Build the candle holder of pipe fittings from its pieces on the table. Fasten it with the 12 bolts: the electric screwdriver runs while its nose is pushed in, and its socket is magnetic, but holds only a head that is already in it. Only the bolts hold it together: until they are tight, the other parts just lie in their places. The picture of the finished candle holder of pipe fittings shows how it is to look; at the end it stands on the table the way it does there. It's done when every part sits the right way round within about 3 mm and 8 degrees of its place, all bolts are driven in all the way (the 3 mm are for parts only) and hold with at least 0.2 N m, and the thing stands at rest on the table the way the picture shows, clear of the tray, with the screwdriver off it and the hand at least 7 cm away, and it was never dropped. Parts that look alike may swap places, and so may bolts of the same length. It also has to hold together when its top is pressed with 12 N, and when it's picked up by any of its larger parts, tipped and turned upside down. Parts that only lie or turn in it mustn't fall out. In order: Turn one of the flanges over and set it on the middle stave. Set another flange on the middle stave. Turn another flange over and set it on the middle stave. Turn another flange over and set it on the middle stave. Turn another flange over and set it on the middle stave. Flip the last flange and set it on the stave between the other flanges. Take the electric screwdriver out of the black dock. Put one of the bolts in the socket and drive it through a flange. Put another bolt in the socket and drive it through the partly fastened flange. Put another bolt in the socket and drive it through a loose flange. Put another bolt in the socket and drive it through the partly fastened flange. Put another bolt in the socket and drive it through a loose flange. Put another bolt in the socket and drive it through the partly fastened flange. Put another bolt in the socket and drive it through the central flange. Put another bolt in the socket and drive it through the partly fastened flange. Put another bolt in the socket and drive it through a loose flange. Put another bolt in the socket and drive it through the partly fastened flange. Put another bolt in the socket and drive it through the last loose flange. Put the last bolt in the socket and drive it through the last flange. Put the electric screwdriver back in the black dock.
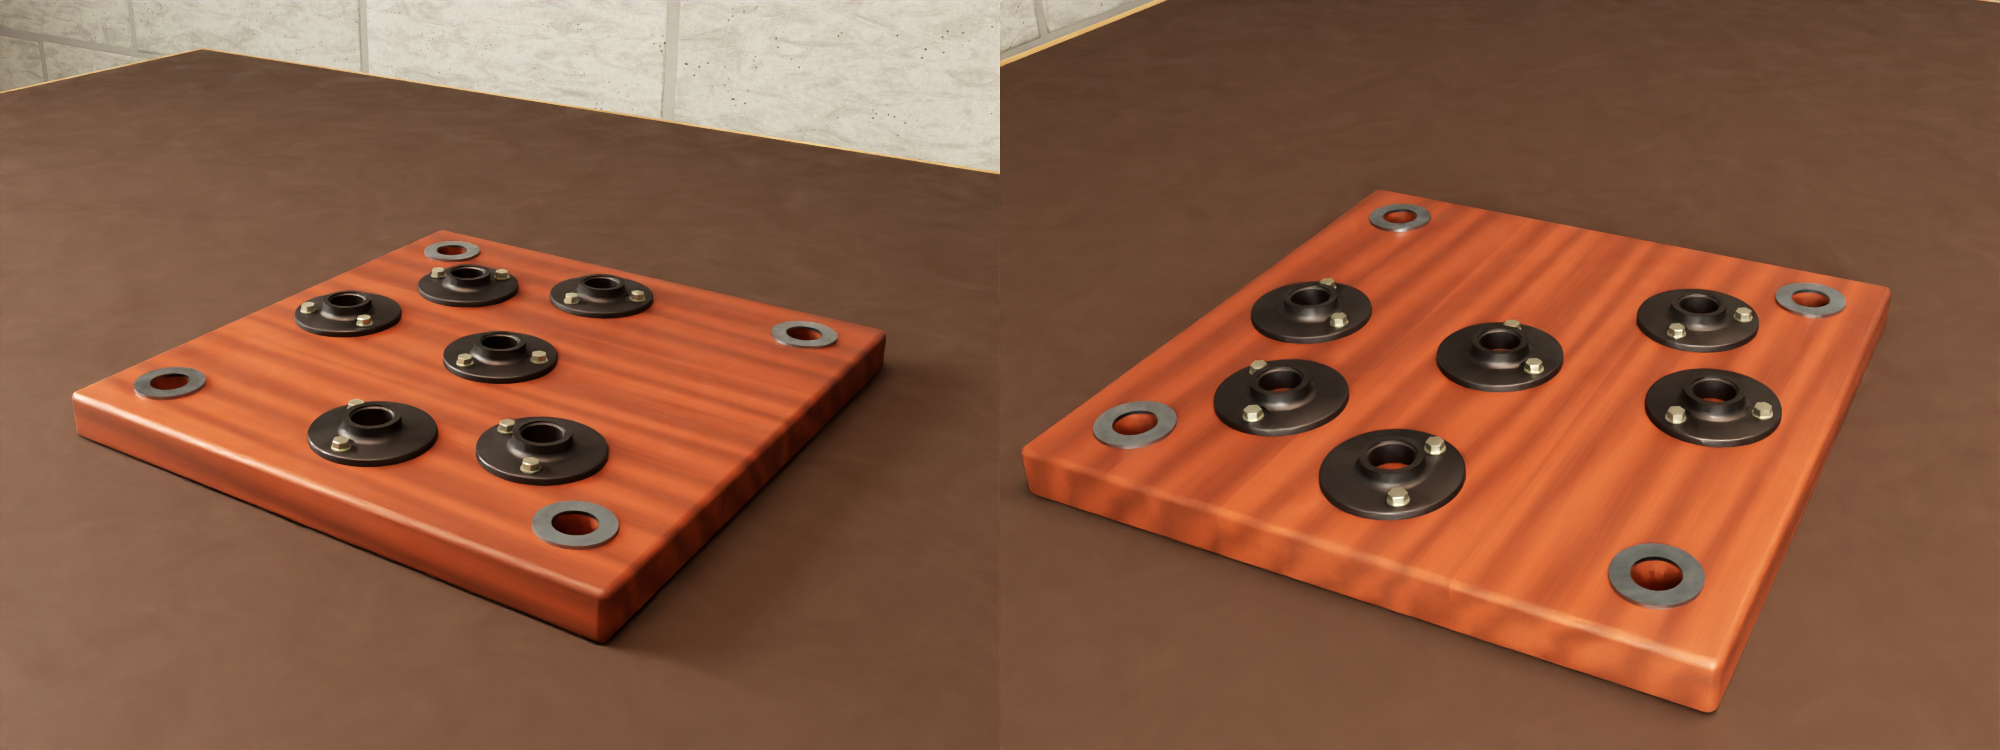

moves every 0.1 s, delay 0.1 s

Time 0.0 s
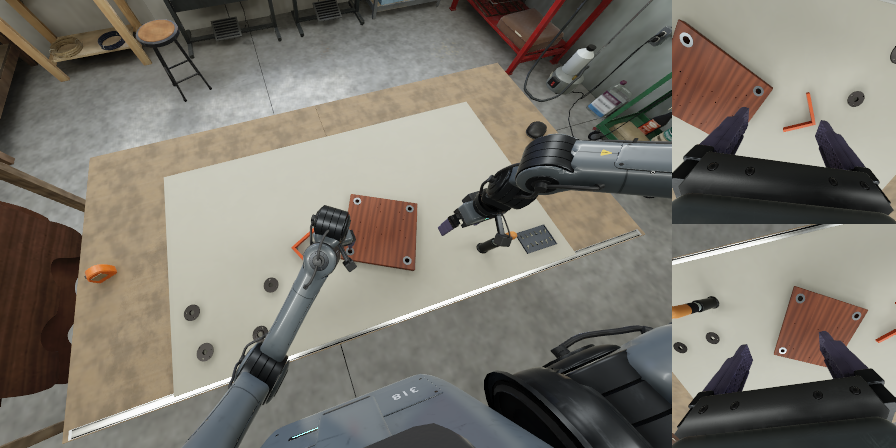C568 R588652308499600500405499470094e633536271 L497668296500600499405500470094e458644220

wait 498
R500496500 L500496500
R500488500e500488500 L500488500e500488500
R500480500e500479501 L500480500e500478499
R500475501e500474502 L500475501e500471499
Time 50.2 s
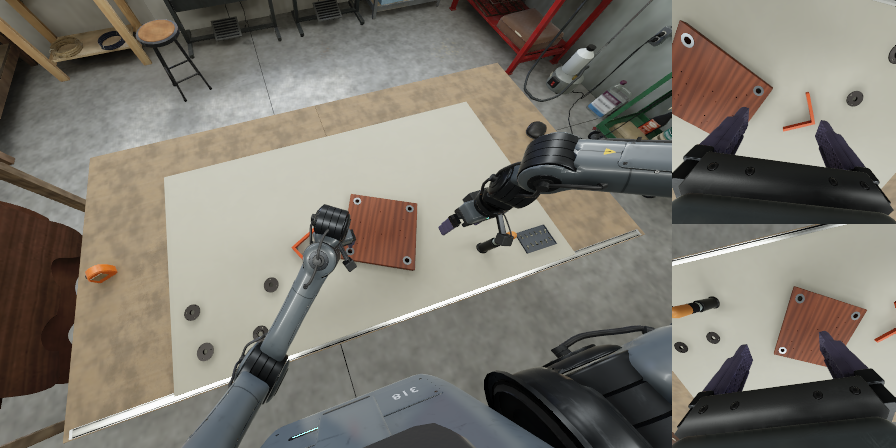C568 R588651308499600500405499470094e633535271 L497667296500600499405499470094e458642221

R500474500e500472502 L500474500e500470499
R500473500e501472502 L500473500e500469499
R500476500e502476502 L500476500e499470498
R500482499e502481503 L500482500e499474497
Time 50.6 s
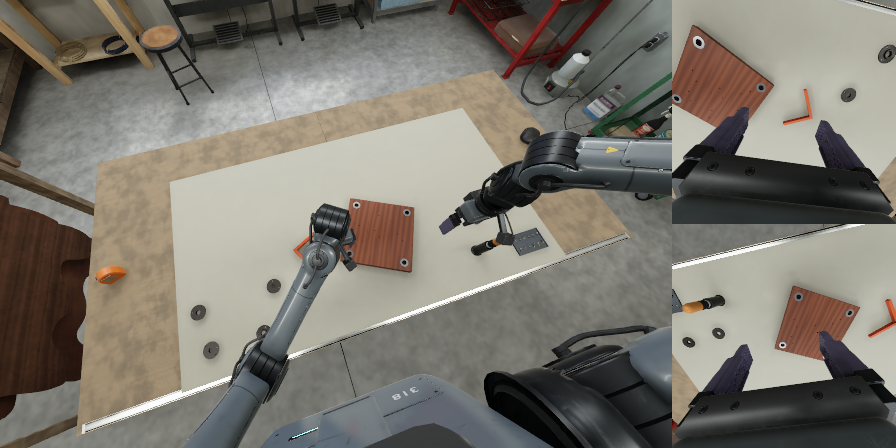C569 R586649307499600500405499469094e631534269 L495666293500600500405500469094e457643218

R500490499 L500490500e499482497
hold
hold
R500500500
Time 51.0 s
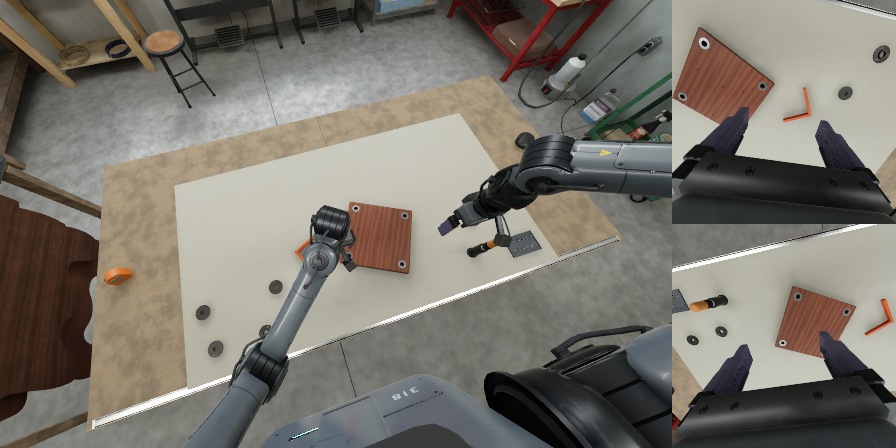C569 R590653310499600500405499468094e636537274 L499670295500600500405500468094e462645219

hold
hold
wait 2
L499500501501501501500
L497500507504504503500
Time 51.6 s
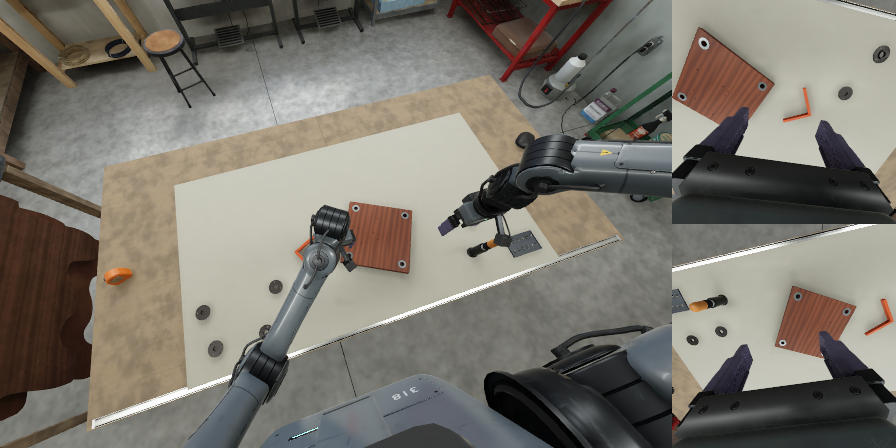C569 R590653310499600500405499468094e636537274 L499669295500600499405500468094e462645219

L493500515509510505500
L489500524513516509500
L488500532517523512500
L488499537520529514500
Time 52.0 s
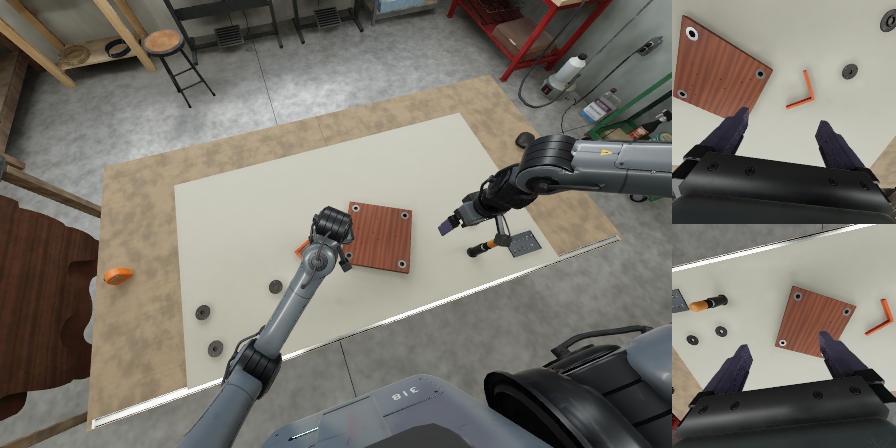C569 R590653310499600500405499468094e636537274 L496670302492599512402494482094e456644222

L490499536521535516500
L493502533519541518500
L494508525515546519500e453483512
L493517513510548519500
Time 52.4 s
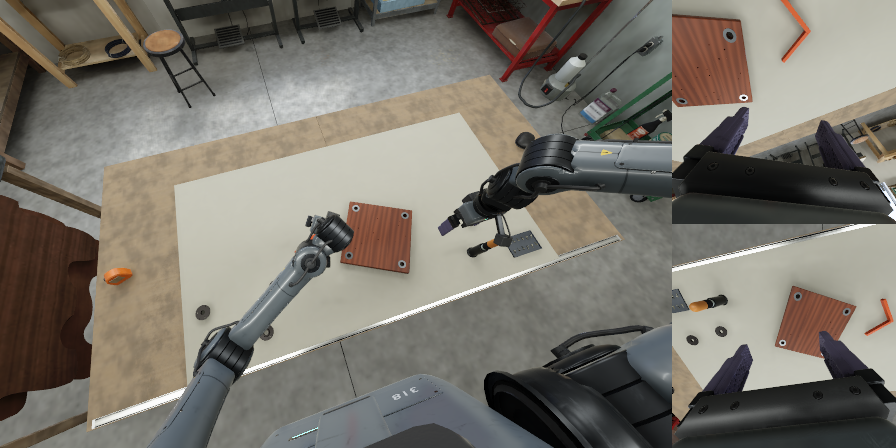C569 R590653310499600500405499468094e636537274 L492669316484589543406473521094e439640227

L486527499504549519500e446474510
L477536484497548519500e447471507
L463542470490544518500e450469503
L450543457484539516500e454467499
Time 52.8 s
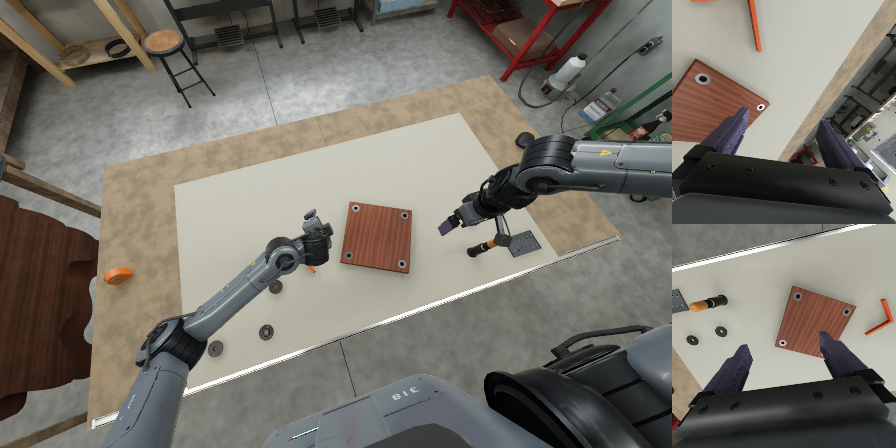C569 R590653310499600500405499468094e636537274 L487679319498580560454446570094e416629232

L439539448479534514500e458467496
L434532444477527512500e464468495
L434523443477521510500e470471494
L440513446478515508500e476475494
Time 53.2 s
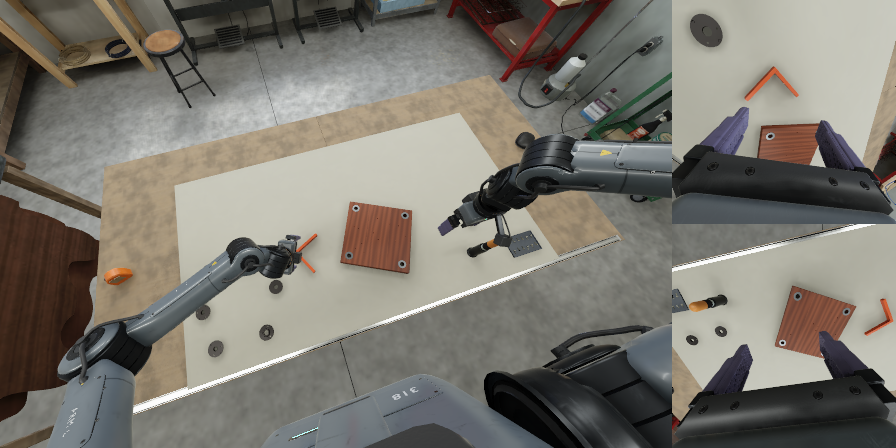C569 R590653310499600500405499468094e636537274 L461698297506594532517467593094e397615230

L450506454481510506500
L463502466485507504500e488485496
L477501478490504502500
L490500491
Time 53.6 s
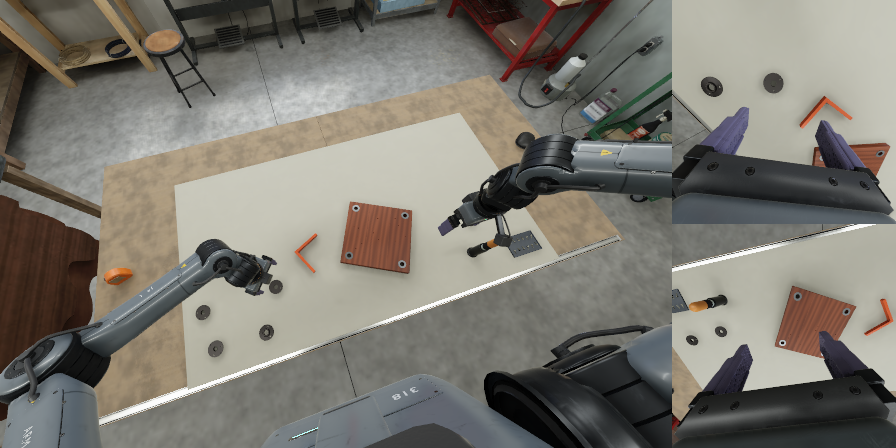C569 R590653310499600500405499468094e636537274 L440701278501600507534493594094e389606226

hold
hold
hold
L500499500
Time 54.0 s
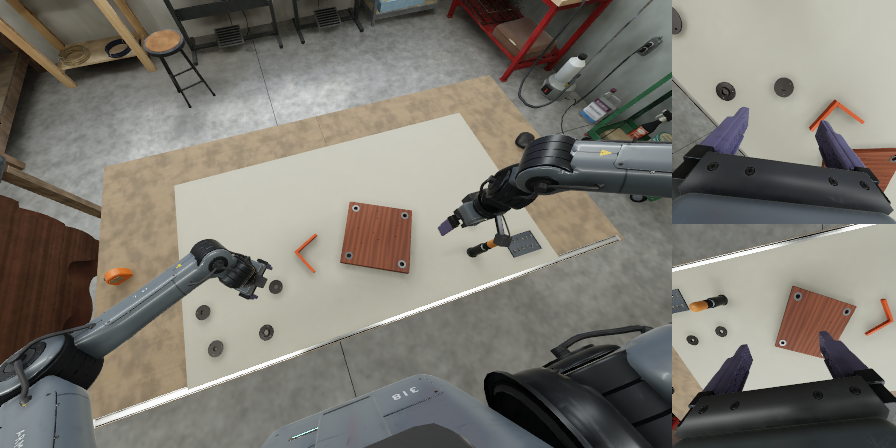C569 R590653310499600500405499468094e636537274 L436701274500600501536499593094e388605226

hold
L500500500
R502501500500499500500
R506502500501498500500e506507495
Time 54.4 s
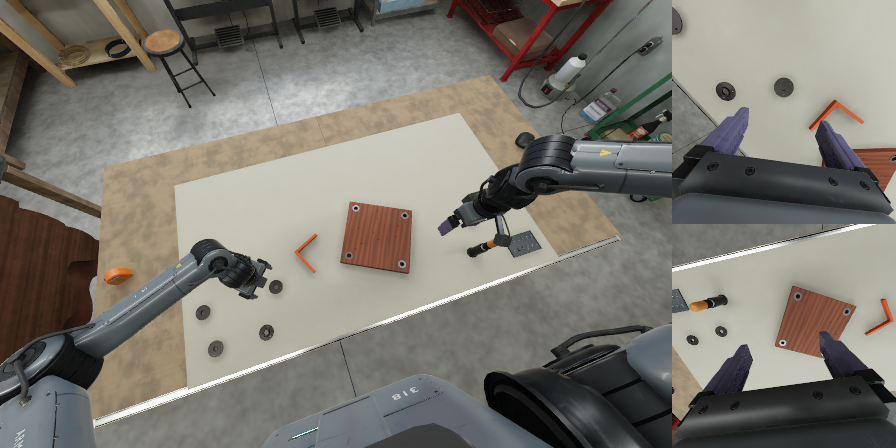C569 R590653310499600500405499468094e636537274 L436701274500600501536499593094e388605226

R509504500501497500500
R512507499501496501500e510511490
R514510498501494501500e513516487
R514513496501492501500e514520486
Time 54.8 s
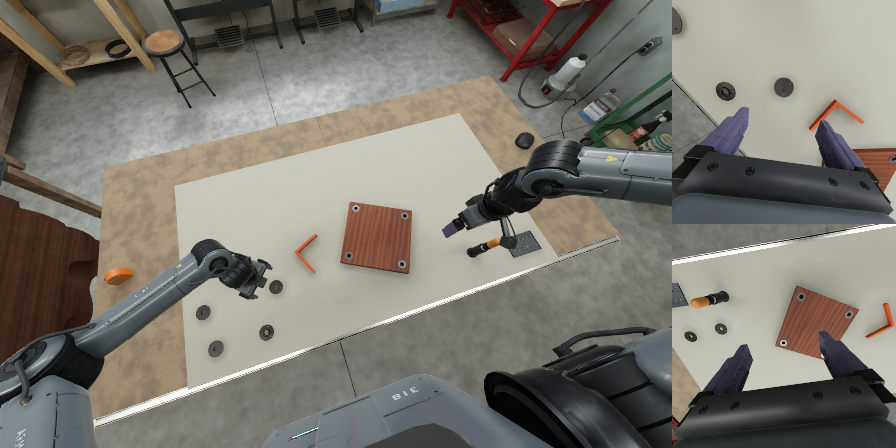C569 R589656303499600501406499466094e634542263 L431703270500600501538499592094e382606223

R512517494501490501500e513523486
R509521492501488501500e513527486
R506525490500485501500e512532487
R500528489500482502500e510536489
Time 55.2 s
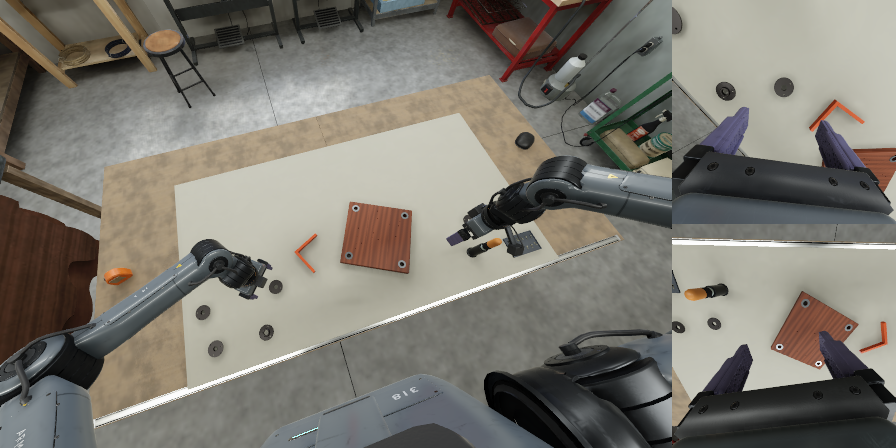C569 R599664307496600502415498447094e646551264 L436701274500600501536499593094e388605226

R492531487499480503500
R485533486499477503500
R478535485499473503500e499545499
R471532487500470503500
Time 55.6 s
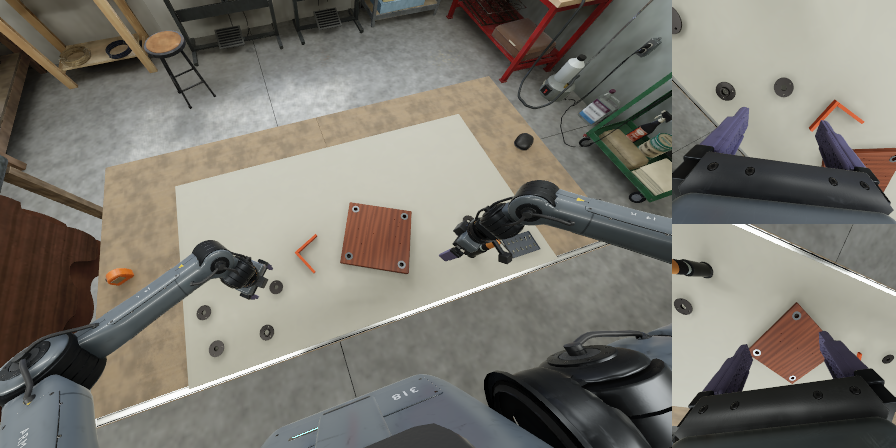C569 R590680294492600499435494424094e643570253 L431704270500600501538499592094e382607223

R462530488500465503500e489543511
R459529488501465503500e484538516
R458526491502464503500e480535519
R460522491502463502500e477532521
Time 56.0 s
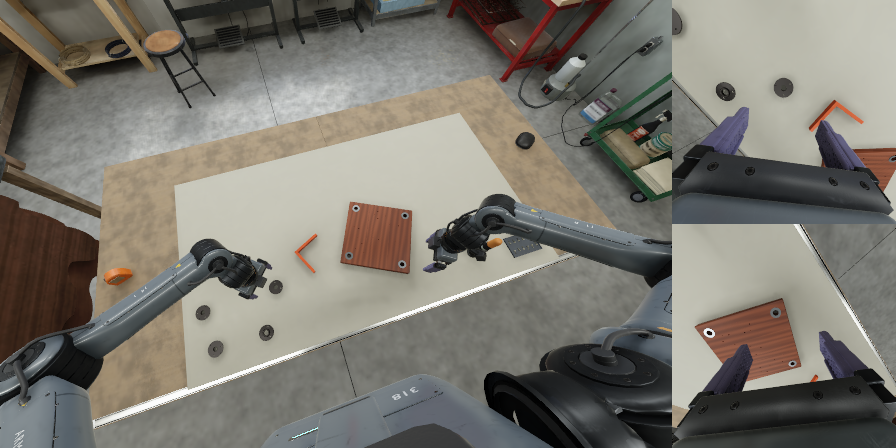C569 R579691295489599495483493402094e644586265 L436701274500600501536499593094e388605226

R461517494503463501500e475526524
R463514496503464500500e473521525
R467510498504465499500e473516525
R472508501504467498500e474512523
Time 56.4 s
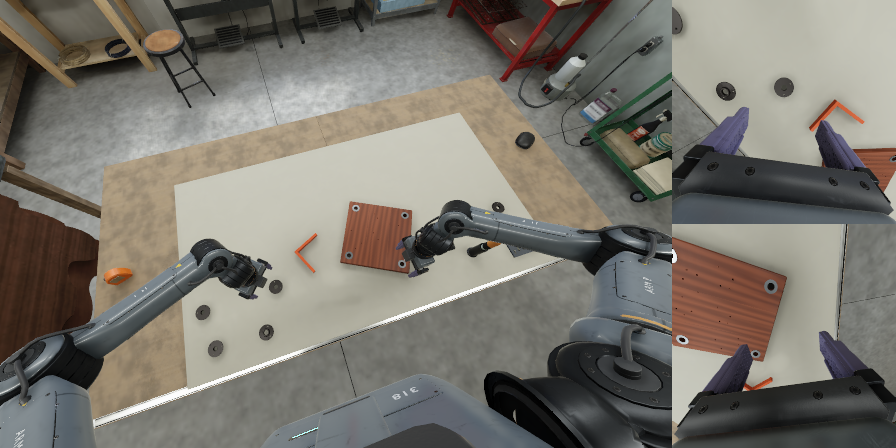C569 R562698293492599493539497408094e633598275 L436701274500600501536499593094e388605226

R477506502504470498500e476509521
R481504503504474498500e479504519
R485503503504478498500
R489502503503482498500e485501513
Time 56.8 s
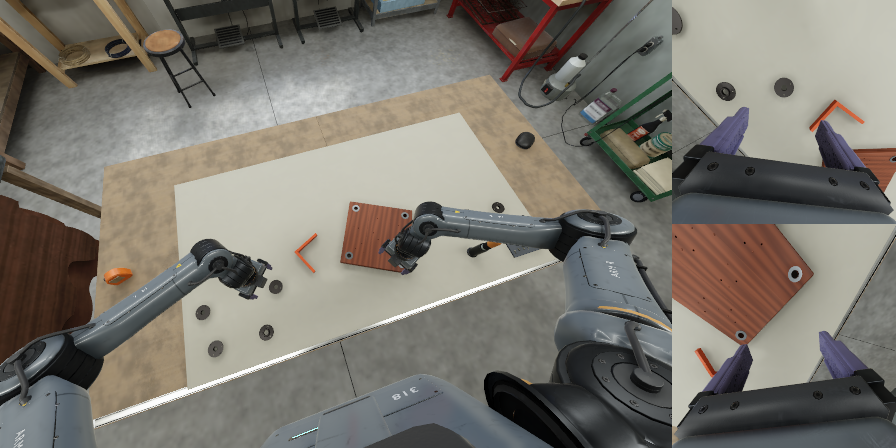C569 R553700293496600496572500431094e622602285 L436701274500600501536499593094e388605226

R493501502502487498500
R495500503502492498500
hold
hold
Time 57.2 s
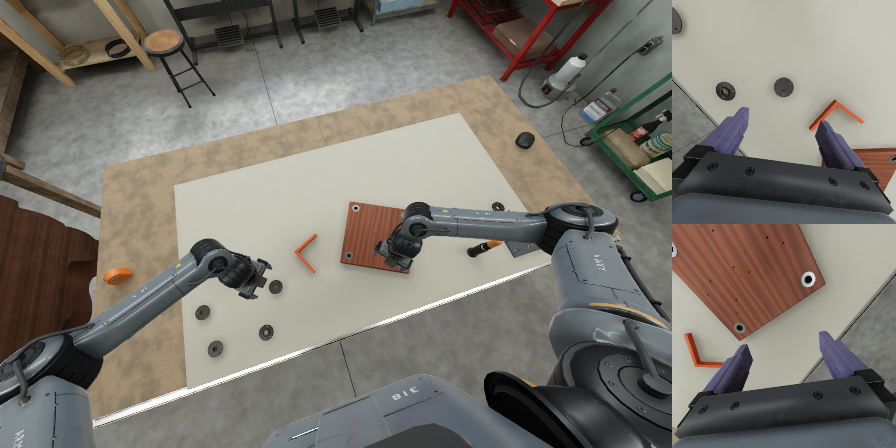C569 R549701294500600500585500448094e617603289 L436701274500600501536499593094e388605226

hold
hold
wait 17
L500500500500500500486
L500504500
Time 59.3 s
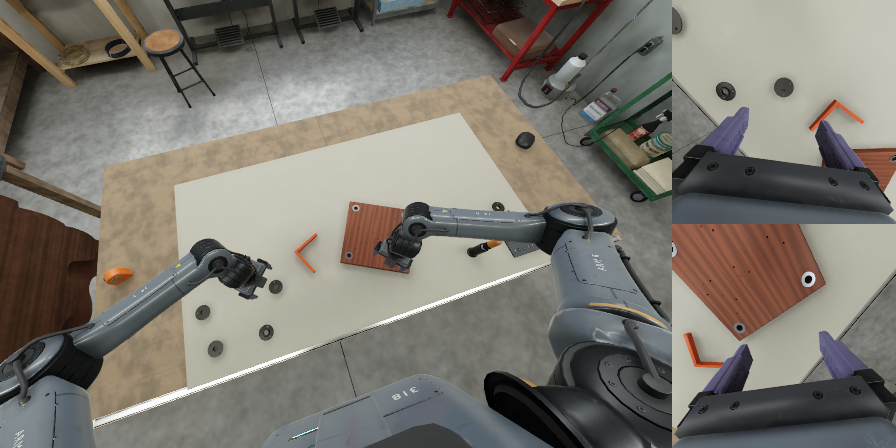C569 R549701294500600500585500448094e617603289 L436701274500600501536499593094e388605226

L500509500
L501518500
L501527500
L500536500500500500500
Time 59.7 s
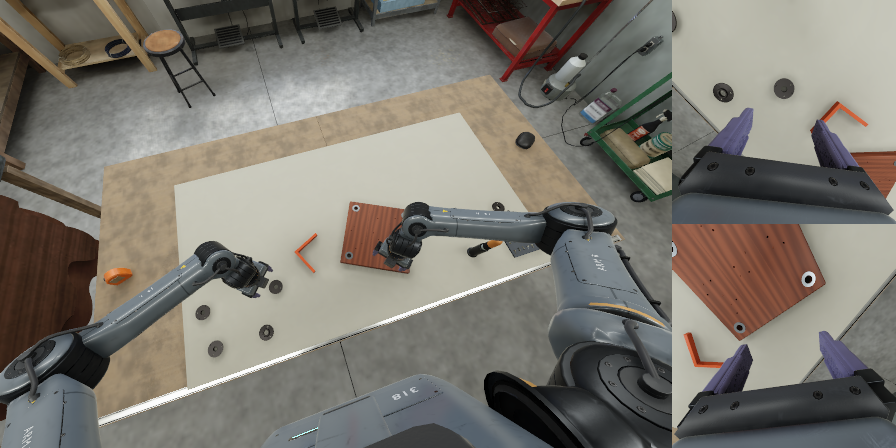C569 R549701295500600500585500448094e617603289 L437707274500600501536499593080e389607226

L499543500e513514503
L500545500
L499545501
L499540500
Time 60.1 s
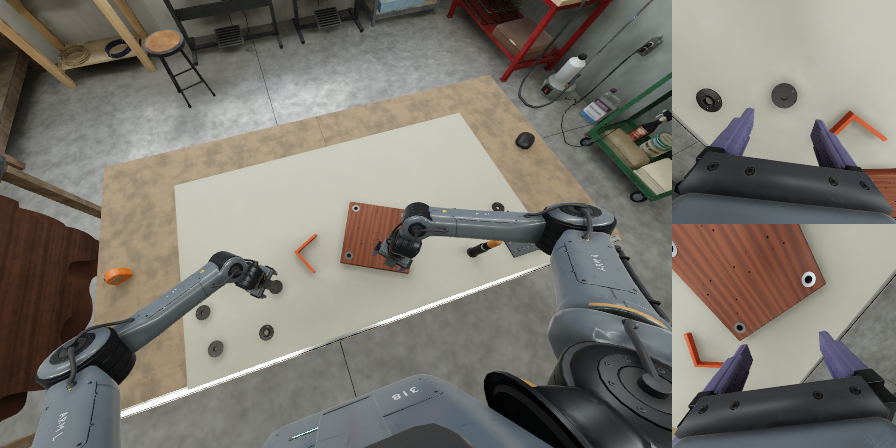C569 R549701295500600500585500448094e616603289 L436726274500600500537500593080e395614227

L498532500
L499523500
L500515500
L500507499
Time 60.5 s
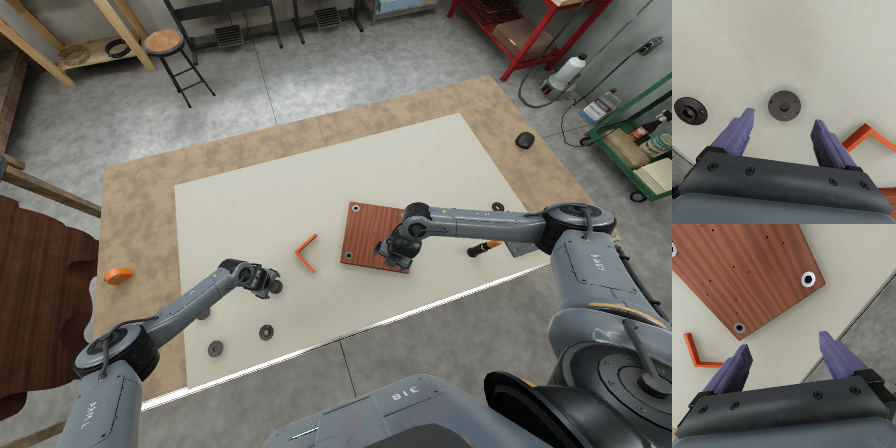C569 R549701294500600500585500448094e616603289 L436739274500600500537500593080e402620228

L500502500
hold
hold
hold
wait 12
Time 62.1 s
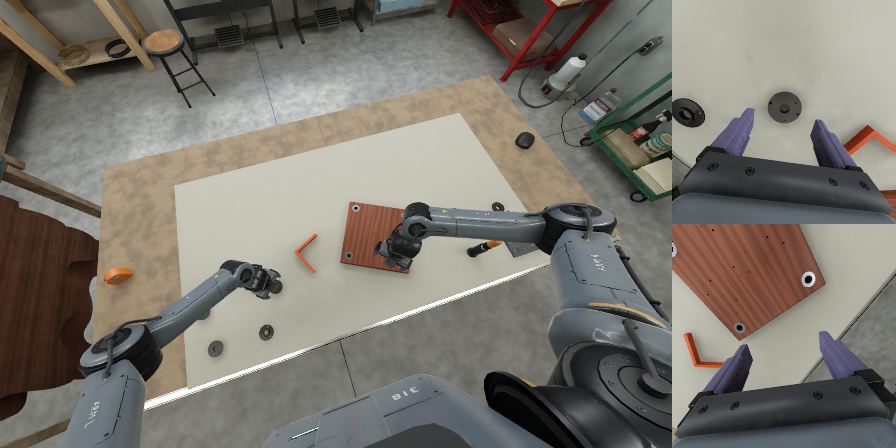C569 R549701294500600500585500448094e616603289 L436740274500600501536500593080e402621228

hold
L500502500
L500505500
L501510500
L501516501
L500520501
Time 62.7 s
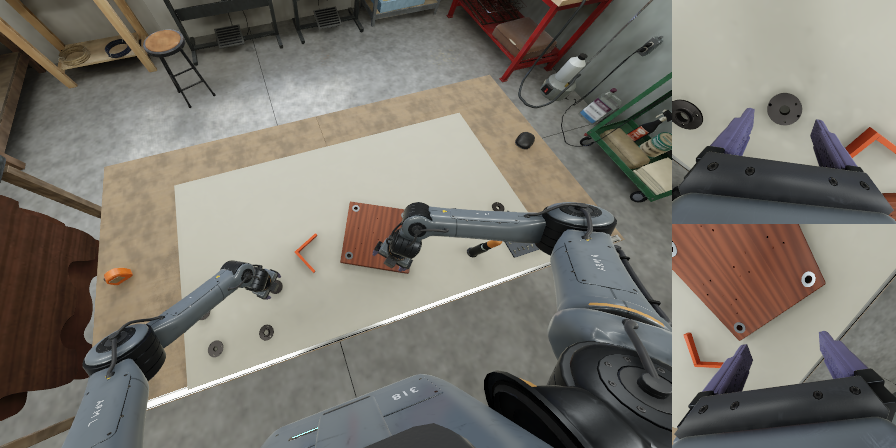C569 R549701294500600500585500448094e616603289 L436742274500600501537500593080e404622229

L500520500
L500517500
L500513500
L500509499
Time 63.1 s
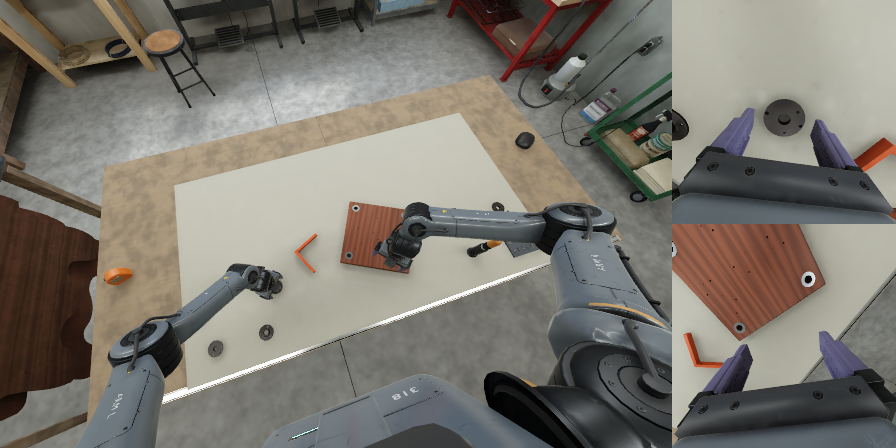C569 R549701294500600500585500448094e616603289 L436751275500600500537500593080e410626230

L500505500
L500503501
hold
hold
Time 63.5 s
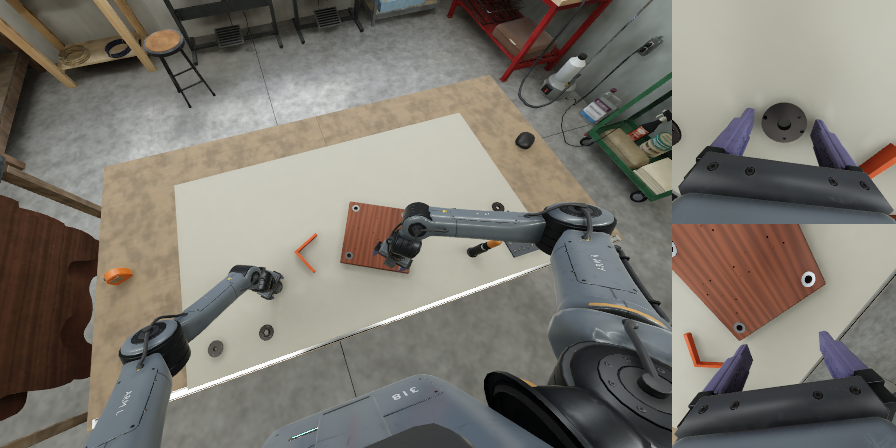C569 R549701295500600500585500448094e616603289 L436754275500600501537500593080e413628230

L499500500500500500496
hold
L500499500
hold
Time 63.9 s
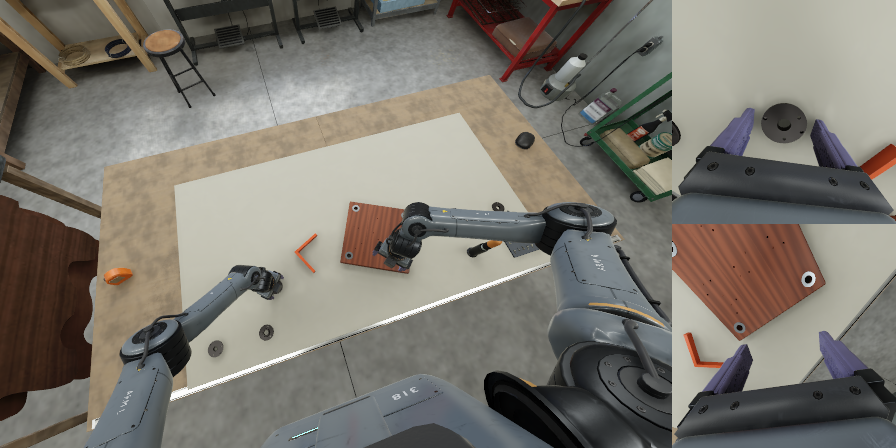C569 R549701295500600500585500448094e616603289 L436754275500600501537500593080e413628230

L500500500
L500500500500500500496
hold
L500500500500500500496
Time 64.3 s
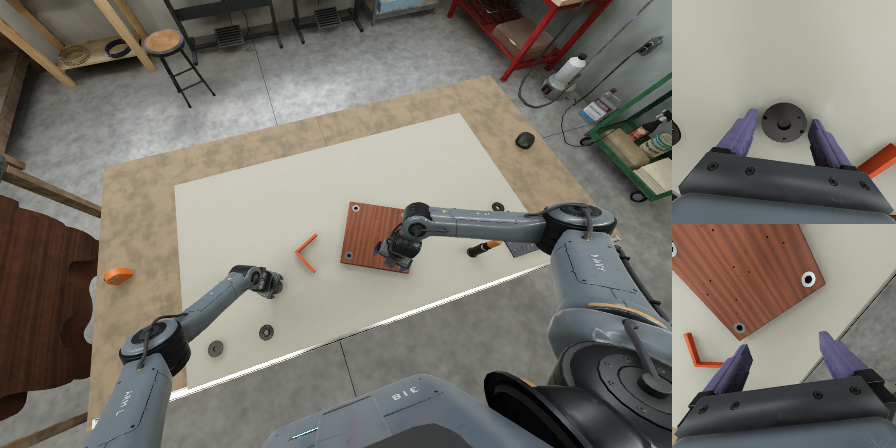C569 R549701294500600500585500448094e616603289 L436754275500600501537500593072e413628230

hold
L500500500500500500496
hold
L500500500500500500496
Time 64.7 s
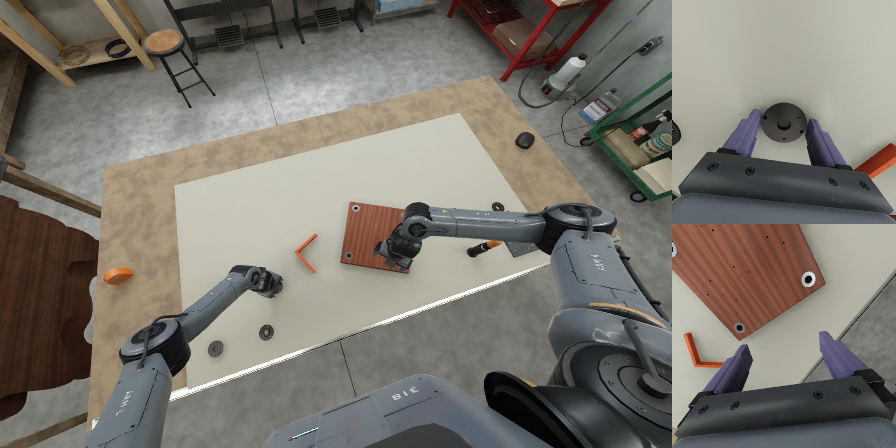C569 R549701294500600500585500448094e616603289 L436754275500600501537500593064e413628230

hold
L500500500500500500496
hold
L500500500500500500496
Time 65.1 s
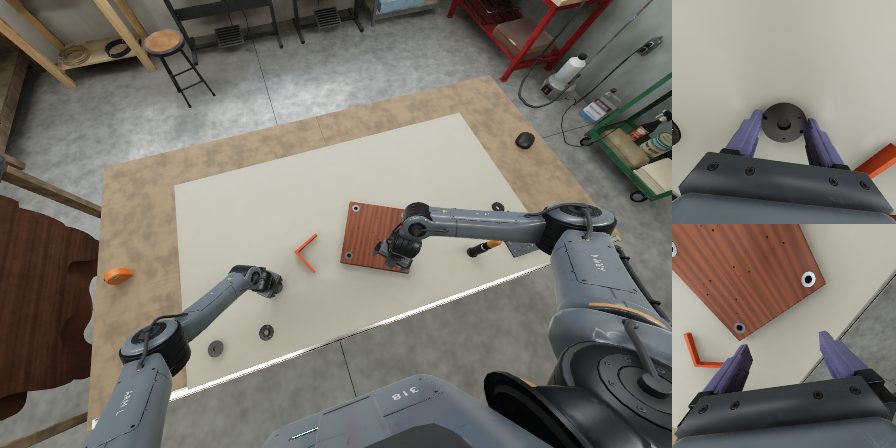C569 R549701294500600500585500448094e616603289 L436754275500600501537500593060e413628230

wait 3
L500498500
L500494499
L499486500
L499479500
L500476500
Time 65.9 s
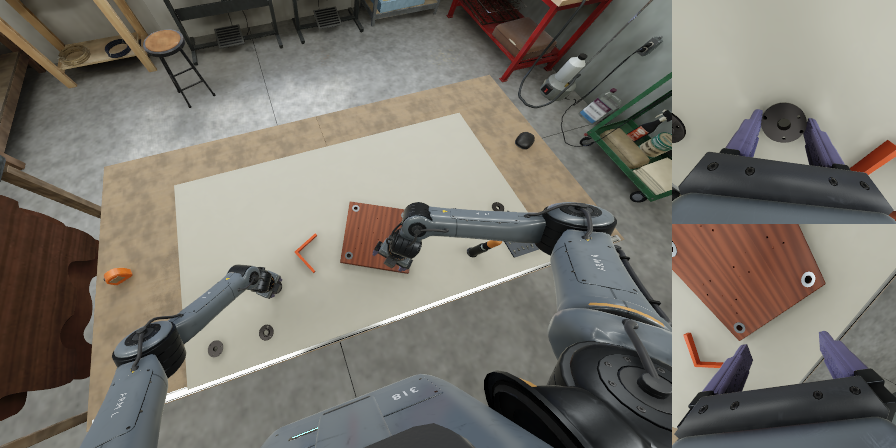C569 R549701294500600500585500448094e616603289 L436752274500600501537500593060e410626230

L500476500
L500481501
L500488501
L501495500
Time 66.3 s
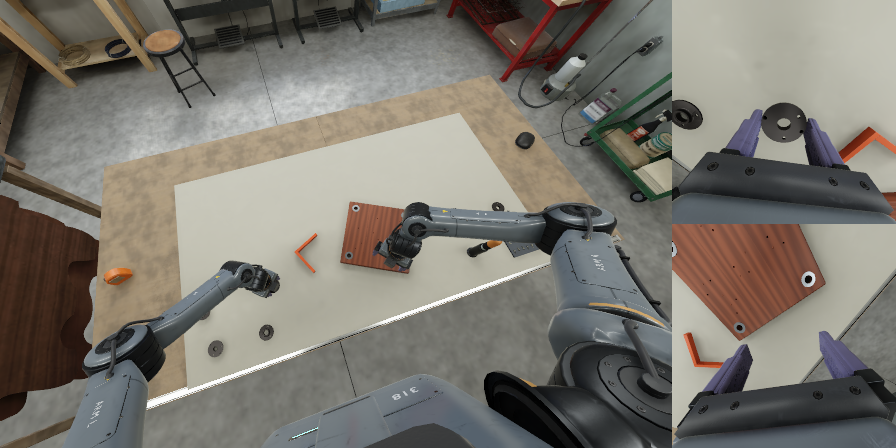C569 R549701294500600500585500448094e617603289 L436742274500600501537499593060e403622228

hold
hold
hold
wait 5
R499500500499499502460 L501498501500499499500
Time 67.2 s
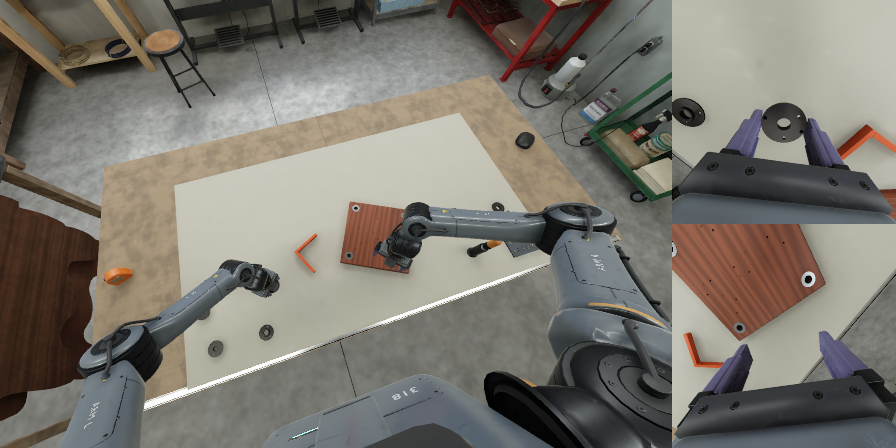C569 R549701294500600500585500448094e616603289 L436740274500600501537500593060e402621228

R496500500498498504460 L504496501501498496500
R491501500498496509460 L510492502503497491500
R485501499497492515500 L516487503504495485500e485494487
R481500499495490520460 L522481504505492480500
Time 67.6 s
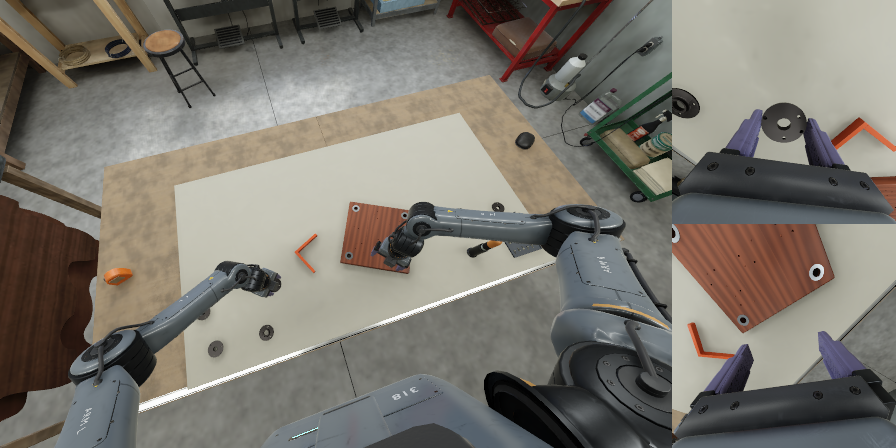C569 R546701294490599497587507452084e619602287 L439737275509599504533493594059e400621226

R475499499495488525460 L527475506505491475500
R472499499496487529500 L529472506505490472500
R472498500498487530500 L530471507505490470500
R473497501499488531500 L530470506504491469500
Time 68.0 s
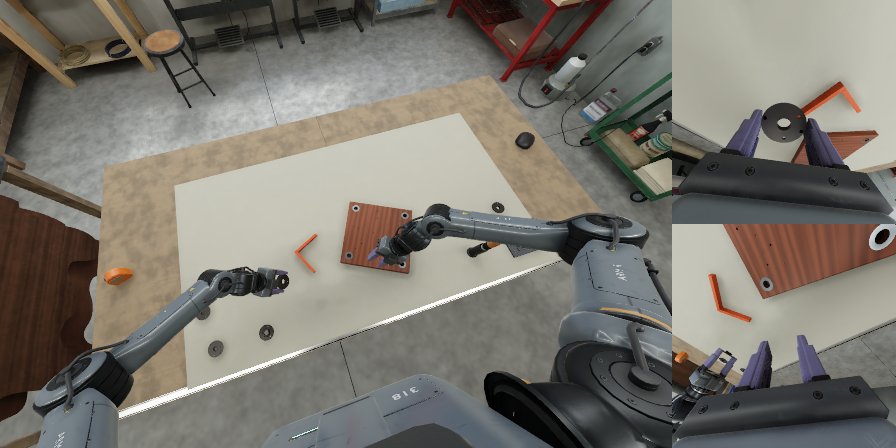C569 R535701294456588485587538467037e625601282 L451726278544588515513477596060e393619216

R473496500500489531500 L529469507502492469500
R473496500501490531500e493513498 L529469507502492469500
R474496501502491532500 L528468507501493469500
R475496501503492532500 L526468505500495470500
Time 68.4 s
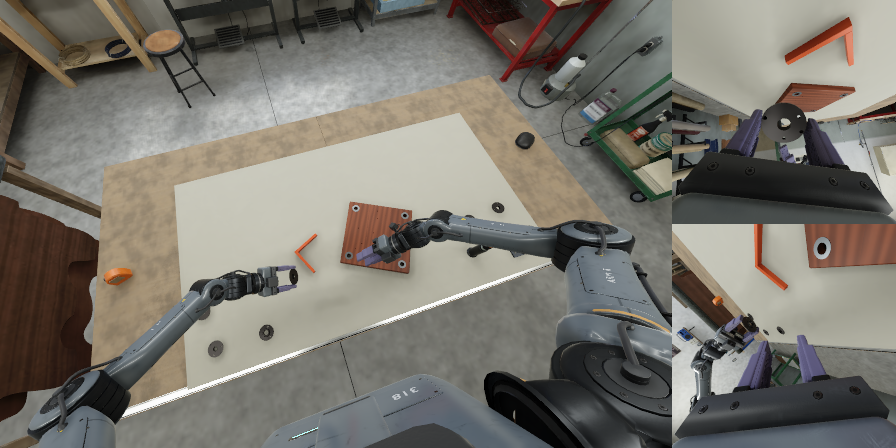C569 R523700294424560474565573480037e624605280 L464713281577559526489472595060e392621208

R476496500504494531500 L526470505500496470500
R476495500504496530500 L527475505500497472500
R477495499504497528500 L528480507501498476500
R476495498504498524500 L526484508502499481500
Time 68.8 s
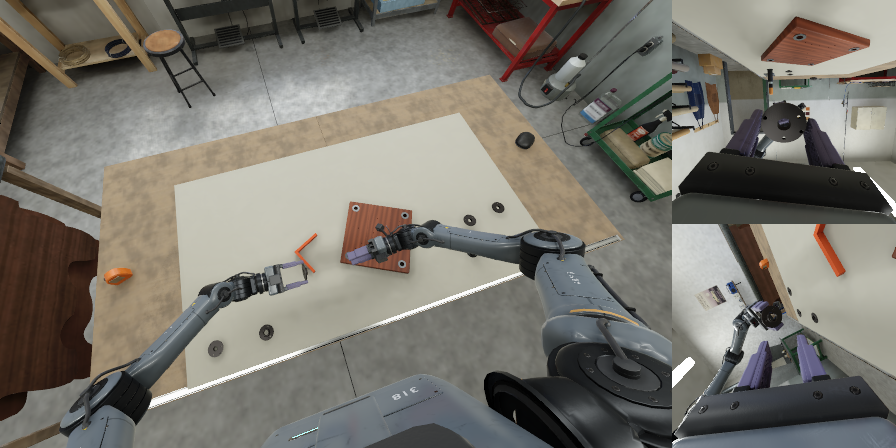C569 R513698294407522469526596489037e615617279 L476700284593521531473480594060e398627207

R474496496503500518500 L524490507502499486500
R474498494501500511500 L520495505502500491500
R476499494500500505500 L514498504502500495500
R480499496 L507499504501500497500
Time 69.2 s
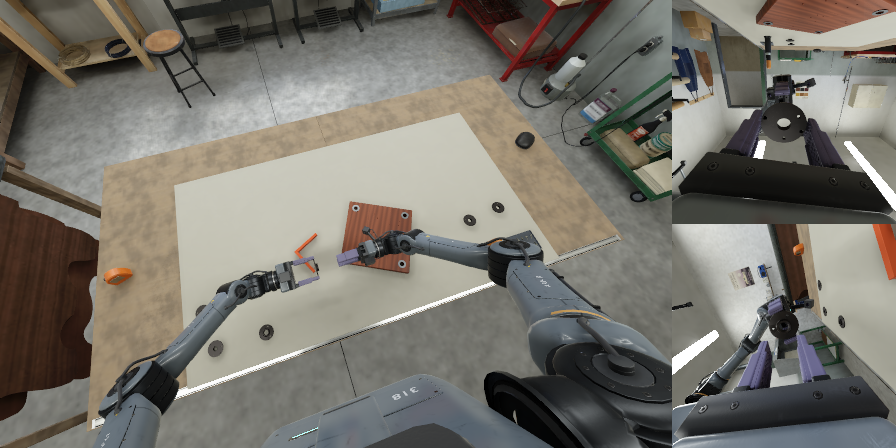C569 R502697291405500468503600492037e603627277 L486697287595502532469483593060e407633210

R487501497 L503500501
R493501498
hold
hold
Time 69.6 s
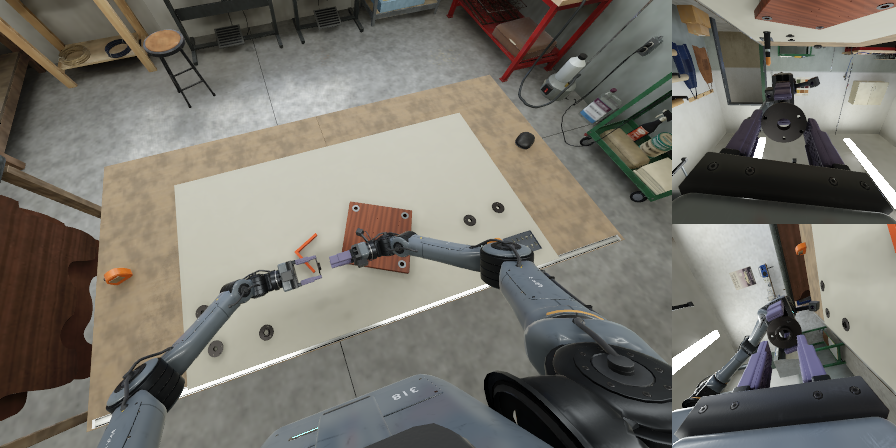C569 R497697290405500468503600492037e600629277 L487697287595500532469483593060e409634212

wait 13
R499500499
R496500499
R492500498
R489500496
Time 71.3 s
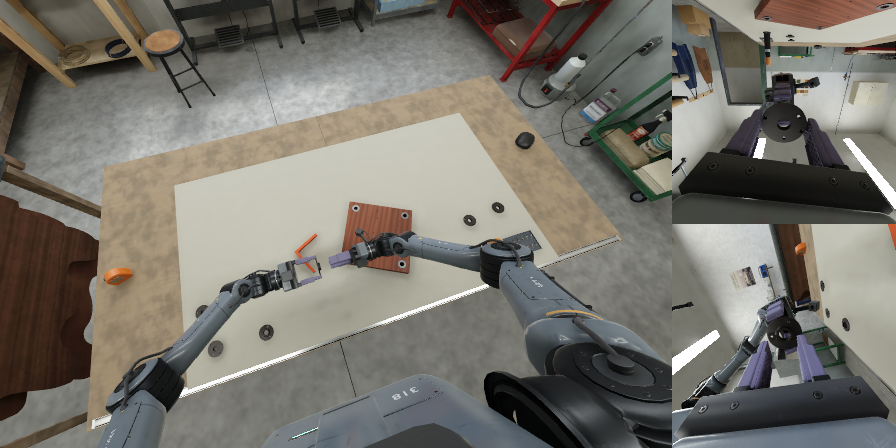C569 R496697290405500468503600492037e599629277 L487697287595500532469483593060e409634211

R487500496
R486501496
R488501496
R491500497
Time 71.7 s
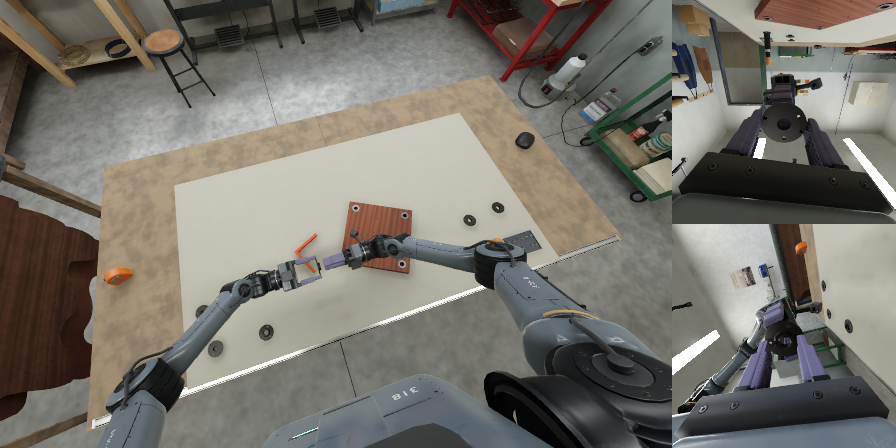C569 R491697288405500468503600492037e596630276 L487697287595500532469483593060e409634211

R494500498
R496500499
hold
R499500500
